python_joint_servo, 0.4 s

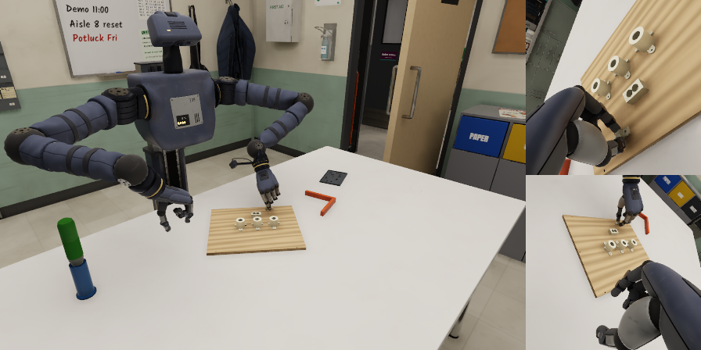R joints 74 67 -81 99 116 -68 -66, 471 -269 142, 0 0 -100, -1 100 0, 28, tips 15 17 124, 15 77 125, 6 43 74, -10 40 66, -21 40 59. L joints 80 44 -119 127 16 -61 69, 438 121 30, 18 19 -97, -79 61 -3, 0, tips 15 -35 124, 16 -57 125, 6 -45 65, -10 -42 58, -22 -41 53. Torso joints 661. Camera 1186 -616 624, -66 63 -41, 69 73 0
right.servo_j([1.291, 1.163, -1.405, 1.729, 2.027, -1.183, -1.153])
right.gripper.move(0.028)
right.move_thumb(0.015, 0.017, 0.124)
right.move_index(0.015, 0.077, 0.125)
right.move_middle(0.006, 0.043, 0.074)
right.move_ring(-0.010, 0.040, 0.066)
right.move_little(-0.021, 0.040, 0.059)
left.servo_j([1.404, 0.765, -2.078, 2.211, 0.276, -1.060, 1.209])
left.gripper.move(0.000)
left.move_thumb(0.015, -0.035, 0.124)
left.move_index(0.016, -0.057, 0.125)
left.move_middle(0.006, -0.045, 0.065)
left.move_ring(-0.010, -0.042, 0.058)
left.move_little(-0.022, -0.041, 0.053)
torso.move(0.661)

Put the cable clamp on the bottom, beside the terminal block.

right.servo_j([1.291, 1.162, -1.405, 1.729, 2.027, -1.183, -1.153])
right.gripper.move(0.029)
right.move_middle(0.006, 0.044, 0.074)
right.move_little(-0.022, 0.039, 0.059)
left.servo_j([1.385, 0.760, -2.079, 2.199, 0.256, -1.057, 1.215])
left.move_thumb(0.016, -0.041, 0.122)
left.move_index(0.017, -0.051, 0.123)
left.move_ring(-0.011, -0.042, 0.058)
left.move_little(-0.021, -0.040, 0.053)
